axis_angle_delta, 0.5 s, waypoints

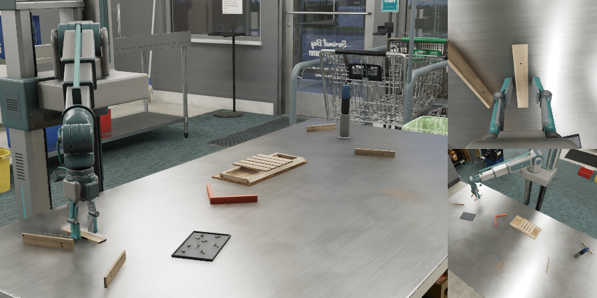R 564 -472 16, -1 0 -100, 3 100 0, 38. Base. Camera 1687 -1411 578, -58 78 -25, 81 59 -1

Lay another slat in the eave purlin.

position: 0.0 -0.1 0.0; gripper: 2.0
